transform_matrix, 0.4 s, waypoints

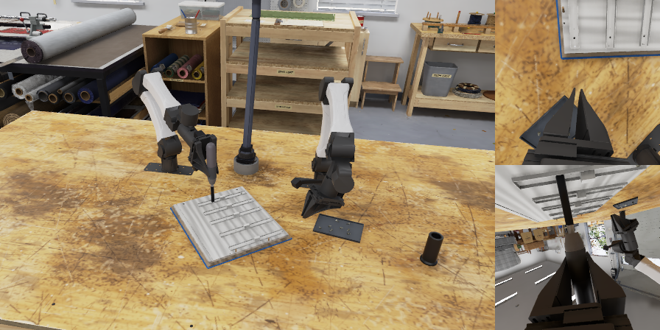R 275 -69 133, 65 70 -30, -74 68 0, 31. L 343 245 57, 11 -28 -95, -91 -41 2, 9. Camera 1373 222 798, -86 -14 -49, -17 99 2
right matrix: -0.205 -0.735 0.646 0.275 -0.217 0.678 0.703 -0.069 -0.954 0.004 -0.298 0.133; gripper: 0.031
left matrix: 0.394 -0.913 0.107 0.343 -0.868 -0.408 -0.282 0.245 0.301 0.018 -0.954 0.057; gripper: 0.009

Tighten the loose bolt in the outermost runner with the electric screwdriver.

right matrix: -0.200 -0.740 0.642 0.275 -0.222 0.672 0.707 -0.068 -0.954 -0.001 -0.298 0.133; gripper: 0.027
left matrix: 0.552 -0.833 0.043 0.327 -0.830 -0.553 -0.073 0.309 0.085 0.005 -0.996 0.041; gripper: 0.008
